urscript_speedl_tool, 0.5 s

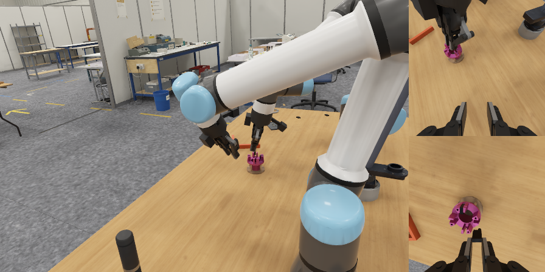R 153 453 970, -19 97 18, -23 14 -96, 14. L 52 394 809, 41 86 30, 59 1 -81, 31. Camera 586, -3 38 92, 100 8 0

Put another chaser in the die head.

speedl(in_tool([0.007, 0.006, 0.025, 0.04, 0.02, 0.05]), a=5) # right
rq_move(231) # right
speedl(in_tool([-0.003, 0.004, -0.002, 0.00, -0.01, -0.01]), a=5) # left
rq_move(164) # left
